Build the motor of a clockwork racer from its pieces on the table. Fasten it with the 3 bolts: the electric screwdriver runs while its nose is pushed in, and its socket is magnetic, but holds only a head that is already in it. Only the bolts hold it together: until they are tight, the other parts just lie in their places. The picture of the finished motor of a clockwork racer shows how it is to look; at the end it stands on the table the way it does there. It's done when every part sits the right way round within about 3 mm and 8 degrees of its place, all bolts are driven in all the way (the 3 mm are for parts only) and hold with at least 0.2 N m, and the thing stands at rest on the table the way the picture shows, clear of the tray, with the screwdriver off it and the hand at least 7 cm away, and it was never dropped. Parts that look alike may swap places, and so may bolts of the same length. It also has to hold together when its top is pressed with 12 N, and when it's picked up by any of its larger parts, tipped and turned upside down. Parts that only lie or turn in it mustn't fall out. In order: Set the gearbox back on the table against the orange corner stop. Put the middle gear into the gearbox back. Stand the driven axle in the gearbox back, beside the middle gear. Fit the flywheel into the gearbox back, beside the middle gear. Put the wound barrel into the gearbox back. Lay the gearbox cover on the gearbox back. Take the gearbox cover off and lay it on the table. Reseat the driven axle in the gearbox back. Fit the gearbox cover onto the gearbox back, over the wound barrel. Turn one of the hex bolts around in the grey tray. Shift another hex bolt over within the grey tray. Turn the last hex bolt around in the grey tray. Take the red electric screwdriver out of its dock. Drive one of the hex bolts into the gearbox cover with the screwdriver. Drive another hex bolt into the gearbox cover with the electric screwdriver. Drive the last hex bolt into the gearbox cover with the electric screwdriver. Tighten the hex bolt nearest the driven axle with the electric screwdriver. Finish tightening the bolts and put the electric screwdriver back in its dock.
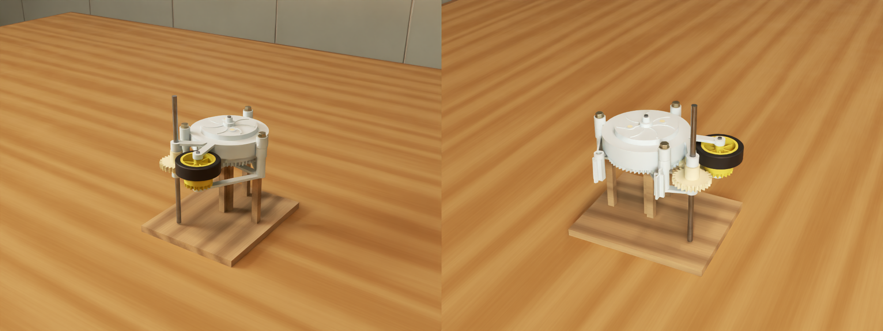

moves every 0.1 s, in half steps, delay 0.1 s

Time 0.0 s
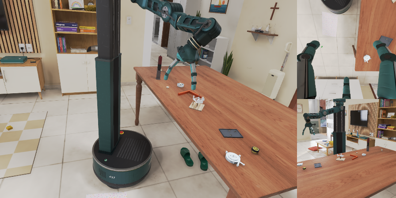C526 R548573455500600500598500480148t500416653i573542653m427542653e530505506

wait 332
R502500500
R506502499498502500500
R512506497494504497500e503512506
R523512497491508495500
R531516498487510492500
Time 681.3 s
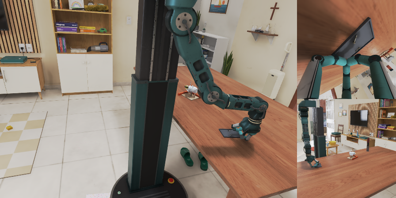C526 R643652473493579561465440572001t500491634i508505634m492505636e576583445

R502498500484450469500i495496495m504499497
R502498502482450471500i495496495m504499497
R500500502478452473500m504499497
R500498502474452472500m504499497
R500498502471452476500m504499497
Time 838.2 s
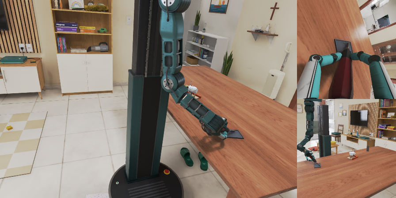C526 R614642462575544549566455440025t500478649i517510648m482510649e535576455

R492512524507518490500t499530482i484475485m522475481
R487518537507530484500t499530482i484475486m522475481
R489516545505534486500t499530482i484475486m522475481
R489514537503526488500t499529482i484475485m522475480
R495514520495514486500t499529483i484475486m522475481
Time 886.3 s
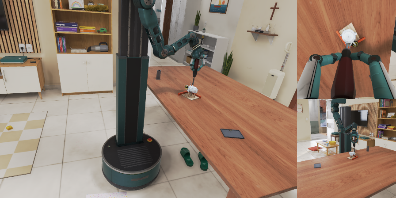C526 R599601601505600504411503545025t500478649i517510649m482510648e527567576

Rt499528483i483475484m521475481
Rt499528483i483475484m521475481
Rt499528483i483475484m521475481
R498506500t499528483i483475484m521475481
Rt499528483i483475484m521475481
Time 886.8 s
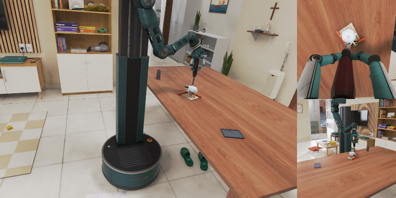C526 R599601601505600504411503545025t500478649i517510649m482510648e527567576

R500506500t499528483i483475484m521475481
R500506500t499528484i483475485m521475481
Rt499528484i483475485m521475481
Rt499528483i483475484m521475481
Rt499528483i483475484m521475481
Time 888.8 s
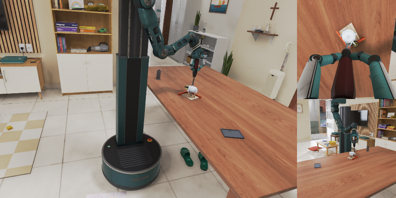C526 R599601601505600504411503545025t500478649i517510649m482510648e527567575

Rt499528483i483475484m521475481
Rt499528483i483475484m521475481
Ri483475484m521475481
Rt499528483i483475484m521475481
Rt499528483i483475484m521475481
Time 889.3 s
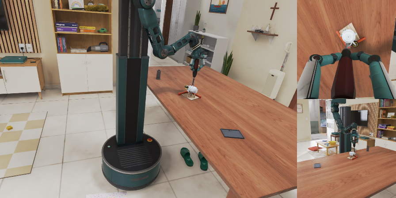C526 R599601601505600504411503545025t500478649i517510649m482510648e527567575

Ri483475484m521475481
R500508500t499528483i483475484m521475481
R500510500i483475484m521475481
Ri483475484m521475481
R498508500i483475484m521475481
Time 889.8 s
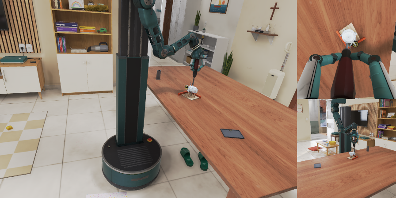C526 R599602601505600504411503545025t500478649i517510648m482510648e527567575

R498504500t499528484i483475485m521475481
R498498500t499528484i483475485m521475481
R500496500i483475484m521475481
Rt499528483i483475484m521475481
Rt499529483i483475484m521475481
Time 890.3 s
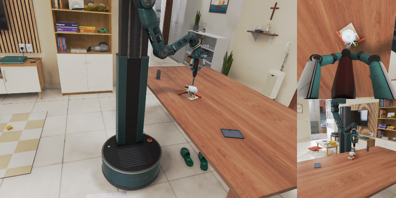C526 R599601601505600504411503545025t500478649i517510649m482510648e527567576

Rt499529483i483475484m521475481
Rt499528483i483475484m521475481
Ri483475484m521475481
Rt499528483i483475484m521475481
Rt499528483i483475484m521475481
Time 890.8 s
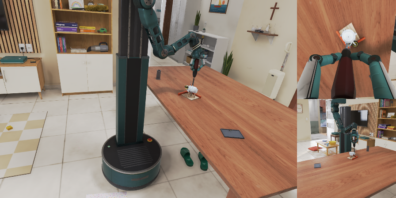C526 R599601601505600504411503545025t500478649i517510649m482510648e527567576

Rt499528483i483475484m521475481
Rt499528483i483475484m521475481
Rt499529483i483475484m521475481
Rt499529483i483475484m521475481
Rt499528483i483475484m521475481
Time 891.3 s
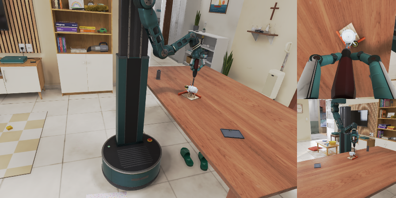C526 R599601601505600504411503545025t500478649i517510649m482510648e527567576

Rt499528484i483475484m521475481
Rt499528483i483475484m521475481
Rt499529483i483475484m521475481
Rt499529483i483475484m521475481
Rt499528483i483475484m521475481
Ri483475484m521475481
Rt499528483i483475484m521475481
Rt499529483i483475484m521475481
Rt499529483i483475484m521475481
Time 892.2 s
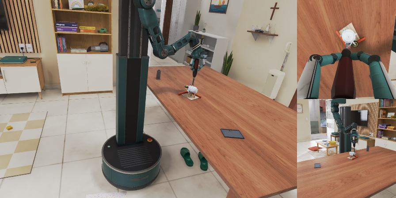C526 R599601601505600504411503545025t500478649i517510649m482510648e527567576

Rt499528483i483475484m521475481
Rt499528484i483475484m521475481
Rt499528483i483475484m521475481
Rt499529483i483475484m521475481
Rt499529483i483475484m521475481
Rt499528483i483475484m521475481
Ri483475484m521475481
Rt499528483i483475484m521475481
Rt499529483i483475484m521475481
Rt499529483i483475484m521475481
Rt499528483i483475484m521475481
Rt499528484i483475484m521475481
Rt499528483i483475484m521475481
Rt499529483i483475484m521475481
Rt499529483i483475484m521475481
Rt499528483i483475484m521475481
Ri483475484m521475481
Rt499528483i483475484m521475481
Rt499529483i483475484m521475481
Rt499529483i483475484m521475481
R500504500t499528483i483475484m521475481
R500510500i483475484m521475481
R498510500t499528483i483475484m521475481
R498502500t499528483i483475484m521475481
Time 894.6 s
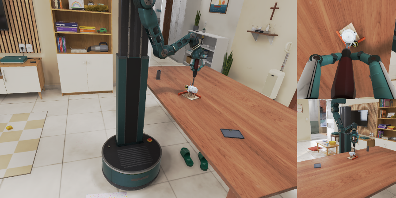C526 R599601601505600504411503545025t500478649i517510649m482510648e527567575

R498496500i483475484m521475481
Ri483475484m521475481
Rt499528483i483475484m521475481
Rt499528483i483475484m521475481
Rt499528483i483475484m521475481
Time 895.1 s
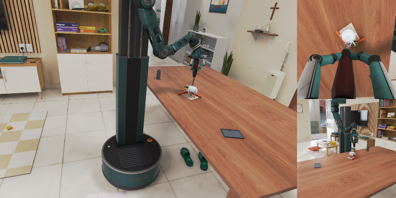C526 R599601601505600504411503545025t500478649i517510649m482510648e527567576

Rt499528483i483475484m521475481
Rt499528483i483475484m521475481
Rt499528483i483475484m521475481
Rt499528483i483475484m521475481
Rt499528483i483475484m521475481
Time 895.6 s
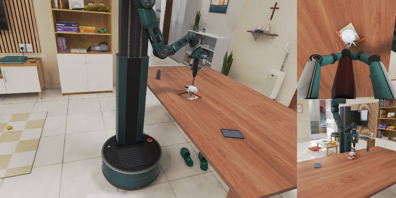C526 R599601601505600504411503545025t500478649i517510649m482510648e527567576

Rt499528483i483475484m521475481
Rt499528483i483475484m521475481
Rt499528483i483475484m521475481
Rt499528483i483475484m521475481
Rt499528483i483475484m521475481
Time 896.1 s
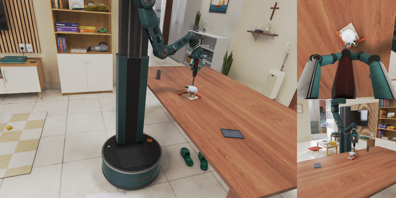C526 R599601601505600504411503545025t500478649i517510649m482510648e527567576

Rt499528483i483475484m521475481
Rt499528483i483475484m521475481
Rt499528483i483475484m521475481
Rt499528483i483475484m521475481
Rt499528483i483475484m521475481
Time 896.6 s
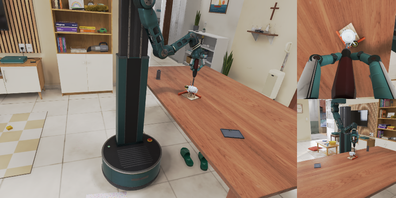C526 R599601601505600504411503545025t500478649i517510649m482510648e527567576

Rt499528483i483475484m521475481
Rt499528483i483475484m521475481
R500502498502500500500t499528483i483475484m521475481
R499502484514500499500t499528483i483475484m521475481
R496504470524500498500t499528483i483475484m521475481
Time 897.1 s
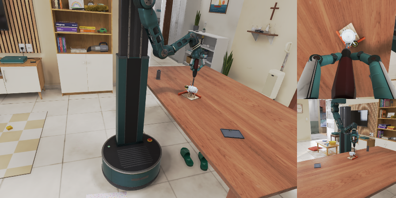C526 R599601601505600504411503545025t500478649i517510649m482510648e527568575

R493506461530500496500i483475484m521475481
R491506459530500494500i483475484m521475481
R493510461530500496500t499528483i483475484m521475481
R494510466528500496500t499529483i483475484m521475481
R497504480518500497500t499528483i483475484m521475481
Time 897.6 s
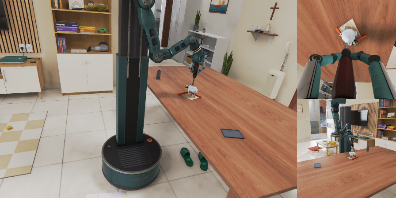C526 R598602592509595530411494544025t500478649i517510649m482510648e519572564

Ri483475484m521475481
R500496500t499528483i483475484m521475481
R500492502t499528483i483475484m521475481
R500490500t499529483i483475484m521475481
R500488500t499529483i483475484m521475481
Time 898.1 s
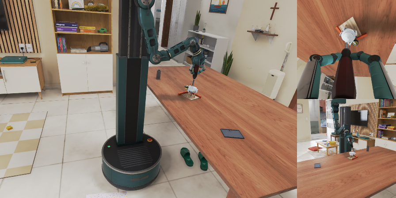C526 R597603590510592537410492544025t500478649i517510649m482510648e517573561

R500486500t499529483i483475484m521475481
R500482500t499529483i483475484m521475481
R500486498t499529483i483475484m521475482
Rt499529483i483475484m521475482
Rt499529482i483475484m521475481
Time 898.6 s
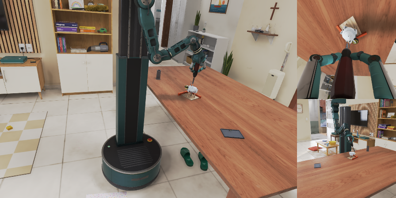C526 R597600589510592537410492544025t500478649i517510649m482510648e518573562

Rt499529482i483475484m521475481
Rt499529482i483475484m521475481
Rt499529483i483475484m521475482
Rt499529483i483475484m521475482
Rt499529483i483475484m521475482
Rt499529482i483475484m521475481
Rt499529482i483475484m521475481
Rt499529482i483475484m521475481
Rt499529483i483475484m521475482
Rt499529483i483475484m521475482
Ri483475484m521475482
Rt499529482i483475484m521475481
Rt499529482i483475484m521475481
Rt499529482i483475484m521475481
Rt499529483i483475484m521475482
Rt499529483i483475484m521475482
Ri483475484m521475482
Rt499529482i483475484m521475481
Rt499529482i483475484m521475481
Rt499529482i483475484m521475481
Ri483475484m521475482
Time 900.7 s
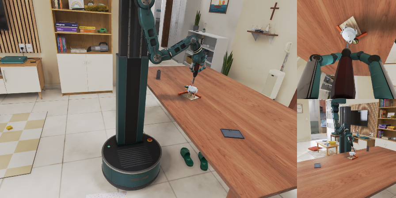C526 R598599589510592537410492544025t500478649i517510649m482510648e518573562

Rt499529483i483475484m521475482
Rt499529483i483475484m521475482
Rt499529482i483475484m521475481
Rt499529482i483475484m521475481
Rt499529482i483475484m521475481
Ri483475484m521475482
Rt499529483i483475484m521475482
Ri483475484m521475482
Ri483475484m521475482
Rt499529482i483475484m521475481
Rt499529482i483475484m521475481
Rt499529482i483475484m521475481
Ri483475484m521475482
R500490500i483475484m521475482
R500474500i483475484m521475482
R500460500i483475484m521475482
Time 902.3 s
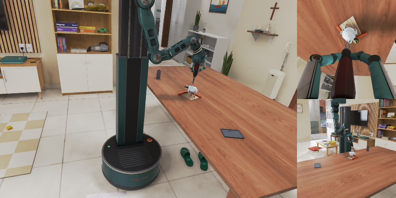C526 R598599589510592537410492544025t500478649i517510649m482510648e518573562

R500454502i483475484m521475482
R498454502i483475484m521475482
R498456500i483475484m521475482
R500468498i483475484m521475482
R500484498i483475484m521475482
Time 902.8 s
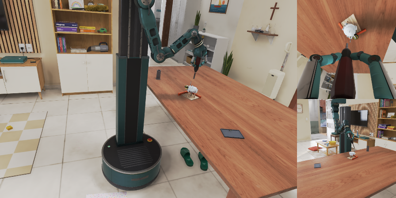C526 R598589590510592537410492544025t500478649i517510649m482510649e523571563

Ri483475484m521475482
Ri483475484m521475482
Ri483475484m521475482
Ri483475484m521475482
Ri483475484m521475482 B503500500
Ri483475484m521475482 B511500500
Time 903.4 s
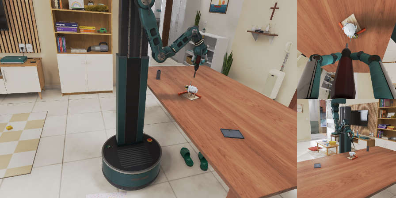C526 R598586590510592537410492544025t500478649i517510649m482510649e524571563

Ri483475484m521475482 B523500500
Ri483475484m521475482 B534500500
Ri483475484m521475482 B544500500
Ri483475484m521475482 B552500500
Ri483475484m521475482 B558500500
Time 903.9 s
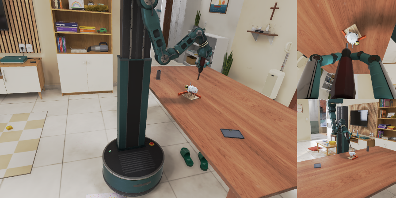C526 R603586574510592537410492544025t500478649i517510649m482510649e529571550

Ri483475484m521475482 B562500499
Ri483475484m521475482 B564500499
Ri483475484m521475482 B565500500
Ri483475484m521475482 B564500500
Ri483475484m521475482 B560500500
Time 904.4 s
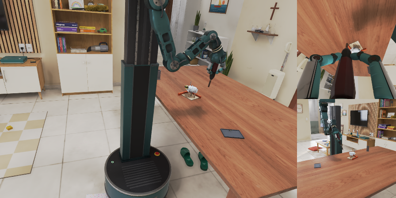C526 R614586540510592537410492544025t500478649i517510649m482510649e540571518

Ri483475484m521475482 B554500500
Ri483475484m521475482 B546500500
Ri483475484m521475482 B538500500
Ri483475484m521475482 B527500500
Ri483475484m521475482 B516500500
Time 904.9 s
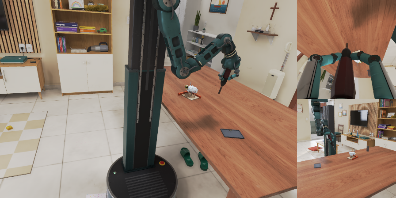C526 R623586515510592538411492544025t500478649i517510649m482510649e549571491

Ri483475484m521475482
Ri483475484m521475482
Ri483475484m521475482
Ri483475484m521475482
Ri483475484m521475482
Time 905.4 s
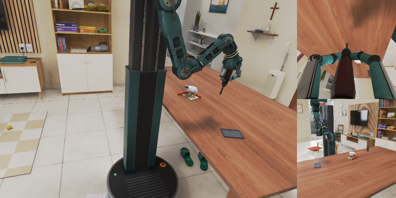C526 R624586514510592537410492544025t500478649i517510649m482510649e550571487

Ri483475484m521475482
Ri483475484m521475482
Ri483475484m521475482
Ri483475484m521475482
Ri483475484m521475482
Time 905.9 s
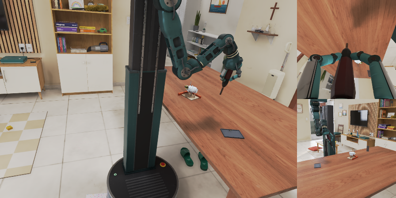C526 R624586514510592537411492544025t500478649i517510649m482510649e550571487

Ri483475484m521475482
Ri483475484m521475482
Ri483475484m521475482
R501504488506506504500i483475484m521475482
R502512474513514509500i483475484m521475482
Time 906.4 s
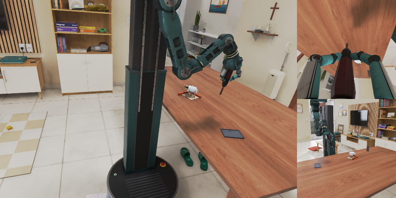C526 R624586513510592538411491544025t500478649i517510649m482510649e550571487

R505520458521524513500i483475484m521475482
R506528444527530518500i483475484m521475482
R502536434531536522500i483475484m521475482
R497540432532542524500i483475484m521475482
R492542435532544524500t499529483i483475484m521475482
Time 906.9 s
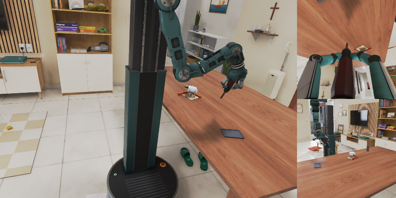C526 R625594500508582556429465561025t500478649i517510649m482510649e550571480

R488544439533544522500t499529483i483475484m521475482
R486544443531544522500t499529483i483475484m521475482
R482544445531544522500t499529483i483475484m521475482
R477544450531546522500t499529483i483475484m521475482
R475544454531546522500t499529483i483475484m521475482
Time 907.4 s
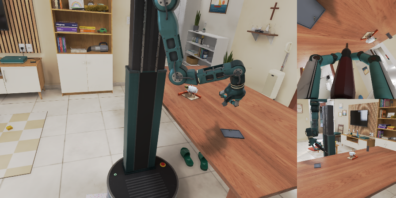C526 R621606485520564574469433567025t500478649i517510649m482510649e544573473

R473544460530546524500t499529483i483475484m521475482
R472542464528546524500i483475484m521475482
R470540470528544524500i483475484m521475482
R470538472529544522500i483475484m521475482
R468536476529546522500i483475484m521475482
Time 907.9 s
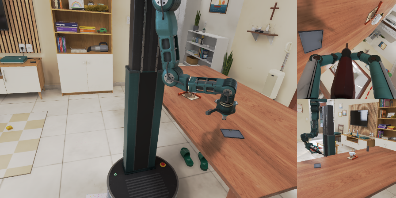C526 R615618475541549577512413548025t500478649i517510649m482510649e536575471

R469532482528546524500i483475484m521475482
R469530486530546524500i483475484m521475482
R471530488530546524500i483475484m521475482
R472528492530546524500i483475484m521475482
R474524494530544524500i483475484m521475482
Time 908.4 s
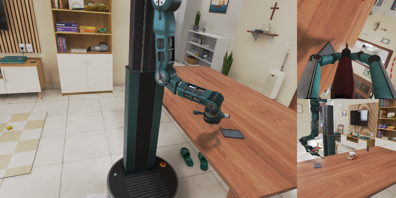C526 R607627470564540566546411509025t500478649i517510649m482510649e528576473

R476520496530544524500i483475484m521475482
R478518499530544524500i483475484m521475482
R480516499530544524500i483475484m521475481
R484514499530544524500i483475484m521475481
R488512501533542522500i483475484m521475481
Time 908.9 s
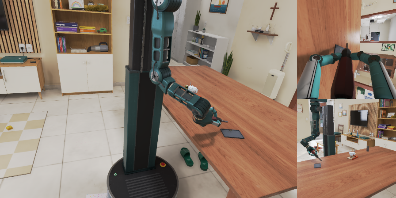C526 R602632469579540546558429462025t500478649i517510649m482510648e522577478

R490510499531540520500t499529482i483475484m521475481
R492510499527534520500i483475484m521475481
R496510500523528516500i483475484m521475481
R498516500517520511500i483475484m521475481
R498522500510512507500i483475484m521475481
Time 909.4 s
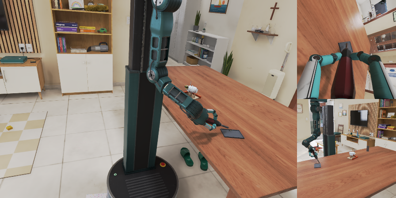C526 R600636468584545530551453428025t500478649i517510649m482510648e518577482

R498514500i483475484m521475481
R498504500i483475484m521475481
Ri483475484m521475481
R500498500i483475484m521475481
Ri483475484m521475481
Ri483475484m521475481
Ri483475484m521475481
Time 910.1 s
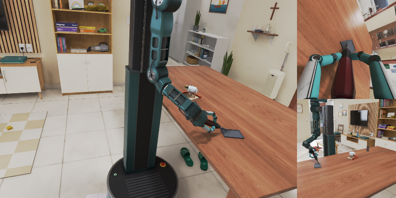C526 R600639468584546528549456425025t500478649i517510649m482510648e518577481

Ri483475484m521475481
Ri483475484m521475481
Ri483475484m521475481
Ri483475484m521475481
Ri483475484m521475481
Ri483475484m521475481
Ri483475484m521475481
Ri483475484m521475481
Ri483475484m521475481
Ri483475484m521475481
Ri483475484m521475481
Ri483475484m521475481
Ri483475484m521475481
Ri483475484m521475481
Ri483475484m521475481
Ri483475484m521475481
Ri483475484m521475481
Ri483475484m521475481
Ri483475484m521475481
Ri483475484m521475481
Ri483475484m521475481
Ri483475484m521475481
Ri483475484m521475481
Ri483475484m521475481
Ri483475484m521475481
Ri483475484m521475481
Ri483475484m521475481
Ri483475484m521475481
Ri483475484m521475481
Ri483475484m521475481
Ri483475484m521475481
Ri483475484m521475481
Ri483475484m521475481
Ri483475484m521475481
Ri483475484m521475481
Ri483475484m521475481
Ri483475484m521475481
Ri483475484m521475481
Ri483475484m521475481
Ri483475484m521475481
Ri483475484m521475481
Ri483475484m521475481
Ri483475484m521475481
Ri483475484m521475481
Ri483475484m521475481
Ri483475484m521475481
Ri483475484m521475481
Ri483475484m521475481
Ri483475484m521475481
Ri483475484m521475481
Ri483475484m521475481
Ri483475484m521475481
Ri483475484m521475481
Ri483475484m521475481
Ri483475484m521475481
Ri483475484m521475481
Ri483475484m521475481
Ri483475484m521475481
Ri483475484m521475481
Ri483475484m521475481
R502502500i483475484m521475481
R506506502500502498500i483475484m521475481
R508506505i483475484m521475481
R508506505500502498500i483475484m521475482
R506506502i483475484m521475481
R504508502t499530482i483475485m521475482
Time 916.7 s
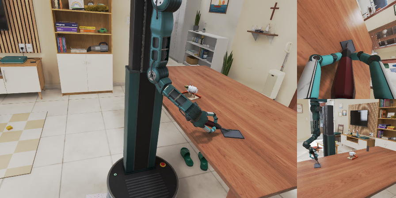C526 R602640469585545527548455424025t500478649i517510649m482510648e519577481

R504504500i483475485m521475482
R504500500i483475485m521475482
R506500502t499529482i483475484m521475481
R506500502i483475484m521475481
R508498503t499530482i483475485m521475482
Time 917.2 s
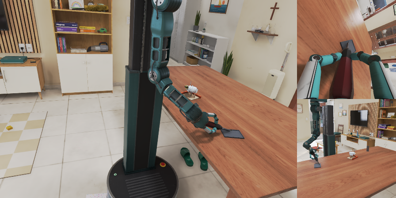C526 R603642469585545527547455424025t500478649i517510648m482510649e520577480

R510498503i483475485m521475481
R512498503i483475485m521475481
R512500503t499529482i483475485m521475481
R512500503i483475485m521475481
R512498503i483475485m521475481
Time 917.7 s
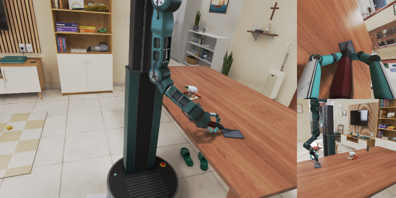C526 R606642470585545527547455424025t500478649i517510648m482510649e521577479

R512498503t499530482i483475485m521475481
R512498501i483475485m521475481
R510498501i483475485m521475481
R510498501t499529482i484475485m521475481
R510504501500502498500t499529482i484475485m521475481
